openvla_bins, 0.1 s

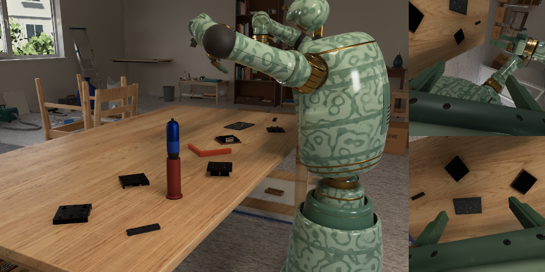R 252 -303 1708, 1 97 25, -46 22 -86, 110. L 99 -305 1437, 52 31 79, 34 -93 14, 110. Base. Camera 427, 0 -97 -25

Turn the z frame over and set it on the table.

128 128 128 128 128 128 255 121 143 118 116 131 150 255 128 128 128
